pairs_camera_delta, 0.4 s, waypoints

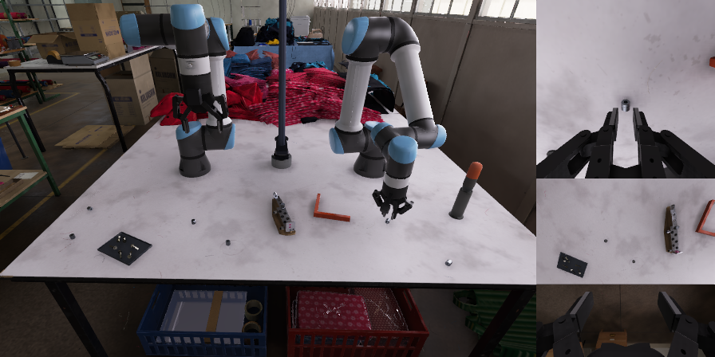R -182 -140 804, 1 86 52, 100 0 -3, 85. L 427 118 1009, 13 75 65, -81 -30 51, 21. Camera 686, -1 -85 -52

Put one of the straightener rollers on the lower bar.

R: position x=+0 y=+0 z=+0 | L: position x=+1 y=+19 z=+12 rotation rx=-0.4 ry=+0.6 rz=+0.0
